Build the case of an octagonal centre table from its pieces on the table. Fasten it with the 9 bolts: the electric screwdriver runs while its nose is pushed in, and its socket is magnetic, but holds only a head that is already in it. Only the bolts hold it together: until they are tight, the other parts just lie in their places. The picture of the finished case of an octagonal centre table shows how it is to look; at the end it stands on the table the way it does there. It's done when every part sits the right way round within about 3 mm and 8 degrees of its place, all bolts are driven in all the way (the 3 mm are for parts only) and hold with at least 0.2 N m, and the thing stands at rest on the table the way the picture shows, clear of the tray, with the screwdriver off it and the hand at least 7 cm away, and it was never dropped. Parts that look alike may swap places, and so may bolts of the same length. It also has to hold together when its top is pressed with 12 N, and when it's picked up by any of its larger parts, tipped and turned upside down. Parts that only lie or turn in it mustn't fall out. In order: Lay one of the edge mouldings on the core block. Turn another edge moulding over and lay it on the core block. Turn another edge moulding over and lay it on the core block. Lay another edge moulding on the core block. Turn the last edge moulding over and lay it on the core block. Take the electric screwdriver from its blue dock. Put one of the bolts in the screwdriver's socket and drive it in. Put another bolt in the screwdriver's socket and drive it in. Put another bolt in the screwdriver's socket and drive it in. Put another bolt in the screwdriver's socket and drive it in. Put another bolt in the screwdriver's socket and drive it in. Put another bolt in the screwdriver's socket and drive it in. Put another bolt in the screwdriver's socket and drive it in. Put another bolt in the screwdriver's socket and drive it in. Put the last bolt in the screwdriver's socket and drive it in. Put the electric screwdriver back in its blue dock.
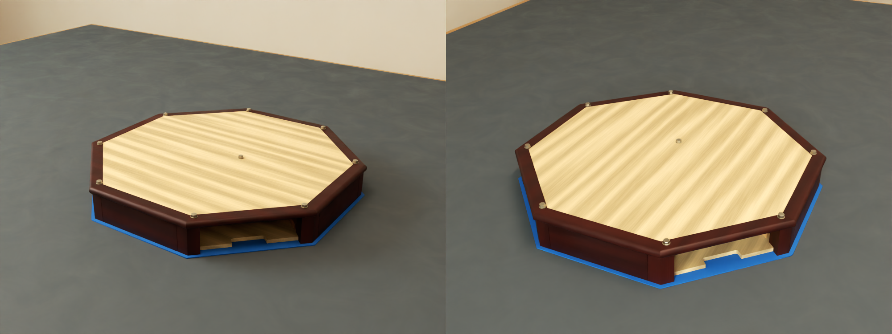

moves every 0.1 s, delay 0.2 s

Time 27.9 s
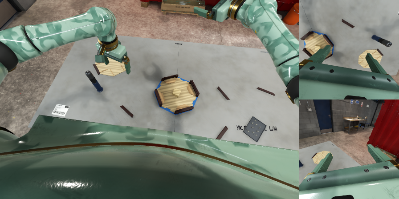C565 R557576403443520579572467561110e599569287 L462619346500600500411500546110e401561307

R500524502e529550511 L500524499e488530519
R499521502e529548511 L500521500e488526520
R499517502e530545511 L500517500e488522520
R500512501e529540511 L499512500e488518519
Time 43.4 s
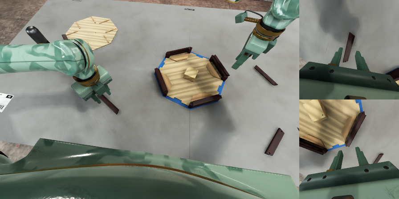C565 R586599336500600500556500583040e611510276 L453614304500600499567501574040e383552290

L500516500
L500513499
L500510499
L500508499
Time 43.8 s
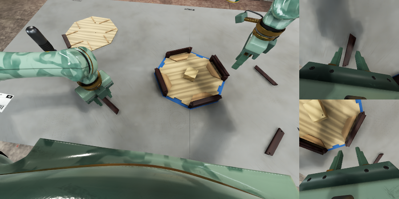C565 R586599336500600500556500583040e611510276 L453619304500600499567501574040e383554289

L500505500
L500503499
hold
hold
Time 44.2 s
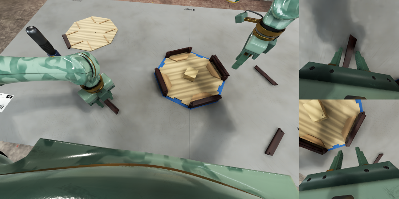C565 R586599336500600500556500583040e611510276 L453623304500600499567501574039e383556288

hold
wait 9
L500500499500500500485
hold
L500499499
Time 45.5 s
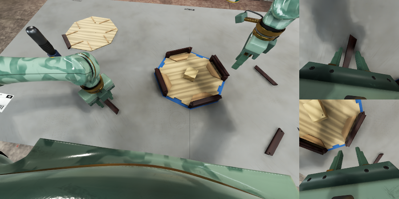C565 R586599336500600500556500583040e611510276 L453623304500600500567500574040e383556288

hold
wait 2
L500500500500500500496
hold
hold
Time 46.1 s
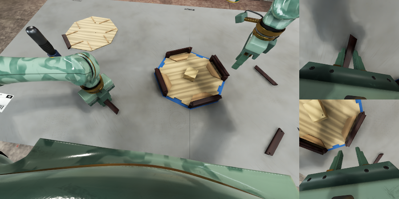C565 R586599336500600500556500583040e611510276 L453623304500600500567500574024e383556288

L500499500500500500497
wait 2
L500496499
L500492499
L500484499
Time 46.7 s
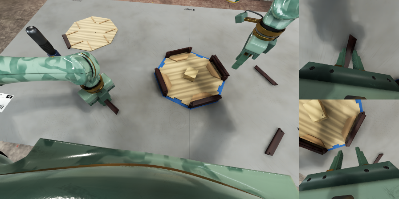C565 R586599336500600500556500583040e611510276 L453623304500600500567500574021e383556289

L500477500
L500470500
L500466500
L499471500
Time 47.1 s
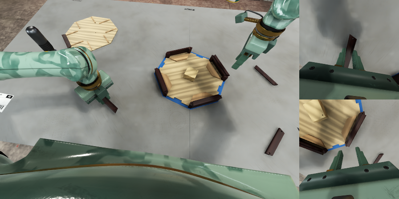C565 R586599336500600500556500583040e611510276 L453615304500600500567500574021e382551289

L499481499
L500491499
hold
hold
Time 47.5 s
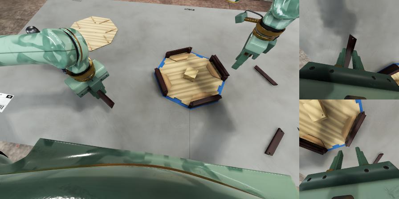C565 R586599336500600500556500583040e611510276 L453605304500600500567500574021e382546290

L500499500
hold
hold
B501491493
B503477481
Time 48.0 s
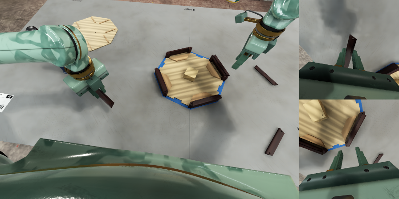C565 R586599336500600500556500583040e611510276 L453604304500600500567500574021e382546290

B504463470
B505455463
B505456464
B503467473
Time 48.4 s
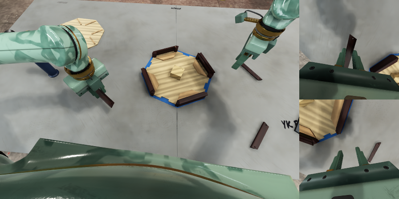C565 R586599335500600500556500583040e611510276 L453604304500600500567500574021e382546290

B502482486
B503487490
B506478482
B508465471
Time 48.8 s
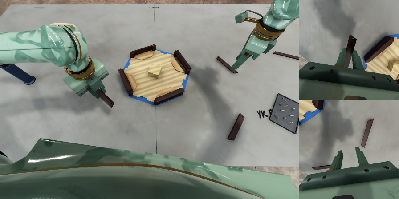C565 R586598336500600500556500583040e612510276 L453604304500600500567500574021e383546291

B510457464
B510458464
B509467472
B505481485
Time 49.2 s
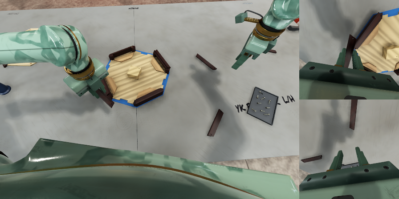C565 R585599336500600500556500583040e607510277 L453604304500600500567501574021e377546288

hold
hold
hold
hold
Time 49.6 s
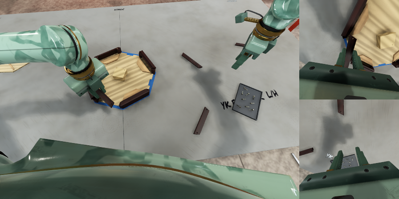C565 R586599336500600500556500583040e612510276 L453604304500600500567500574021e382546291

hold
hold
hold
hold
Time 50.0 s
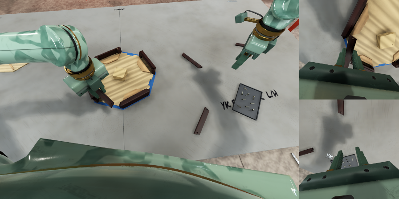C565 R586599336500600500556500583040e611510276 L453604304500600500567500574021e382546290

hold
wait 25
L500500499500496500500
L500501497500491500500
L501502495500483500500
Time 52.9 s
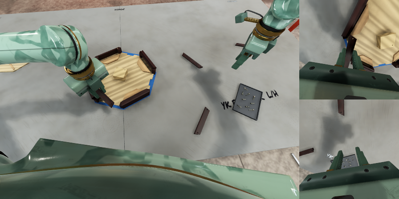C565 R586599336500600500556500583040e611510276 L453604304500600500567500575021e382546290

L501503494500474500500
L502505494500473500500
L501509495500476500500
L501513496500484500500
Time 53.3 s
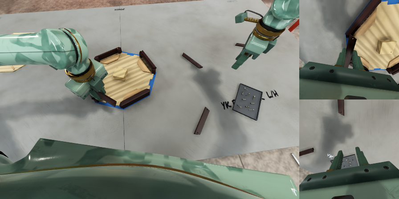C565 R586599336500600500556500583040e611510276 L453606302500600500542500591021e382546291

L500514498500493500500
L500513499
L500510499
L500506499
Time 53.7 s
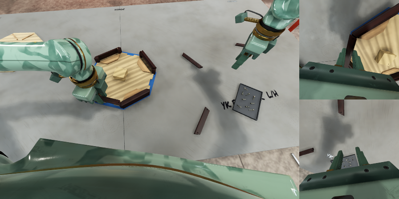C565 R586599336500600500556500583040e611510276 L454611301500600499524501597021e383549290

hold
hold
hold
hold
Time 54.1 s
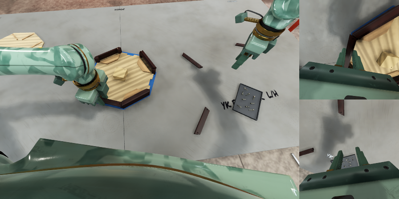C565 R586599336500600500556500583040e611510276 L454613301500600499524500597021e383550290

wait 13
L500501499501499500500
L500502499503499500500
L500503500503500500500
L500502501502500500500
L501501503
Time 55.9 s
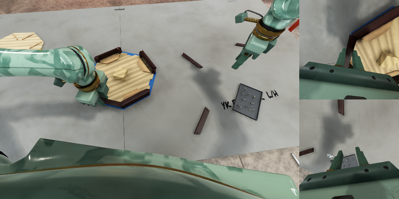C565 R586599336500600500556500583040e611510276 L454614301500600502523498597021e383551290

L501500503
L501500502
L500500501
L500501500
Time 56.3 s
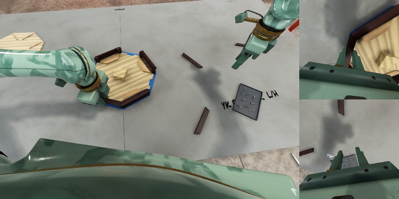C565 R586599336500600500556500583040e611510276 L454615302500600503523497597021e383551290

L500501500
hold
hold
hold
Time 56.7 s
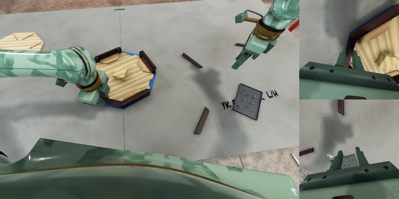C565 R586599336500600500556500583040e611510276 L454615302500600503523497597021e383551290

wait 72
L500500500500500500513
R497501496499496501500
R493502490498491502500
R486506479495480504500 L500499499
R478509467493469507500e513517494
R474511461492463509500 L500496499e500498501
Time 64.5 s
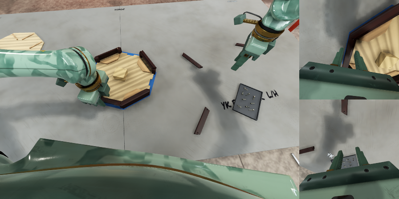C565 R584600333498600498547503588040e613511275 L454615302500600503523497597034e383551290

R474511460492462511500e511519495 L500492500
R472509460493462513500 L500485500
R473513458493462514500e511528495 L499481499
R473510460495462515500 L500479501
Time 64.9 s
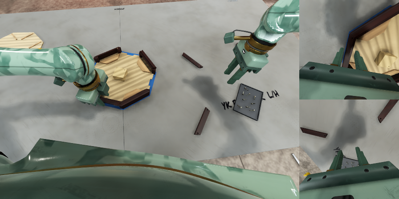C565 R573603316489598483494516598040e618518272 L454612302500600503523497597034e383549291

R473510459496463517500 L500483499
R473510459496465519500 L500490499
R474510460496465520500
R479507468498472517500 L500499500
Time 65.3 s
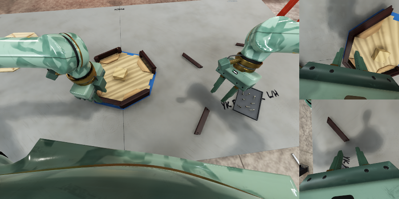C565 R563608301482594470445516582040e620526271 L454605302500600503523497597034e382546291

R486504478499482512500
R493502489499491506500
R498501496
R500500499
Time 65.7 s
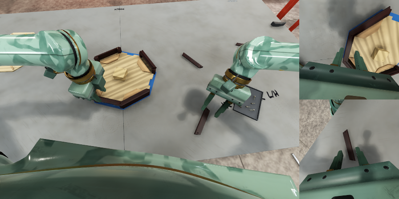C565 R554611287476587458415501552040e621534271 L454604302500600503523497597034e382545291

hold
hold
hold
hold
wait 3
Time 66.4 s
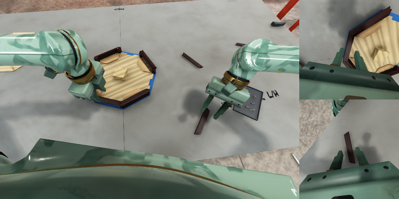C565 R553611286475587457413500550040e621534271 L454604302500600503523497597034e382545291

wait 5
R500503500
R500507500
R500512500
R501515500
R501516500
R500514499
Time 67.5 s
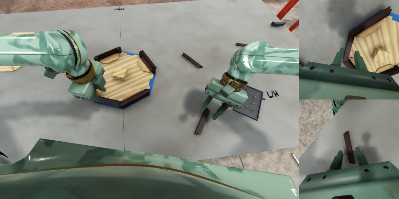C565 R554615286475587457413500550040e620537271 L454604302500600503523497597034e382545291

R500511500
R500507500
R500504500
R500502499
